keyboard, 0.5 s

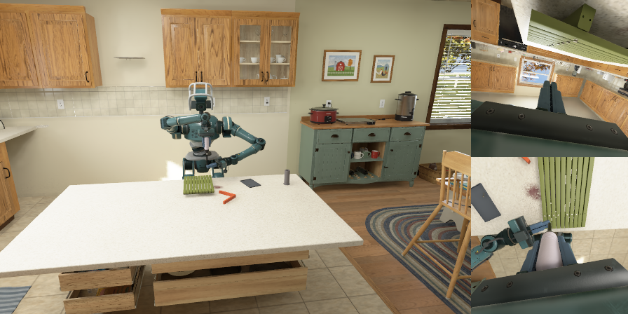R -208 524 2052, 0 100 -1, -95 0 -32, 33. L -200 687 2057, -91 13 -40, 40 0 -92, 2. Base. Camera 1568, 0 29 96, 100 0 0

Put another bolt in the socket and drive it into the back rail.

R> d1 f5 w1 x32 L> x2
